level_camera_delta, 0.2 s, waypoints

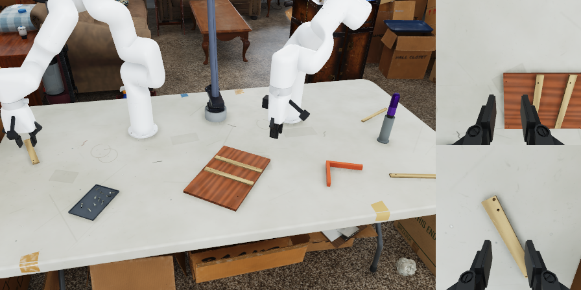R -727 784 1185, 0 100 0, -99 0 -14, 41. L 209 707 1138, 0 100 0, -46 0 -89, 31. Camera 861, 0 56 83, 100 0 0

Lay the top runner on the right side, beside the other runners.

R510515490500472500499 L500500500500500500500
